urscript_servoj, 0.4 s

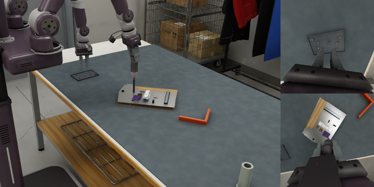R joints 4 30 15 109 -1 10 2, 484 -225 256, 26 -2 -97, -8 -100 0, 36. L joints 6 57 25 87 -17 10 84, 442 238 67, 1 5 -100, -96 29 1, 24. Torso joints 816. Base. Camera -430 -1482 845, 54 71 -45, 80 -59 2
servoj([0.0780, 0.5289, 0.2703, 1.8996, -0.0253, 0.1824, 0.0265]) # right
rq_move(158) # right
servoj([0.1043, 1.0009, 0.4427, 1.5146, -0.2987, 0.1689, 1.4638]) # left
rq_move(191) # left
set_torso([0.816])
set_base([0.000, 0.000, 0.0000])

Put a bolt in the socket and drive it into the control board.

servoj([0.0756, 0.5255, 0.2695, 1.9012, -0.0310, 0.1848, 0.0335]) # right
rq_move(182) # right
servoj([0.1064, 1.0021, 0.4424, 1.5145, -0.2986, 0.1681, 1.4625]) # left
set_base([0.000, 0.000, -0.0001])
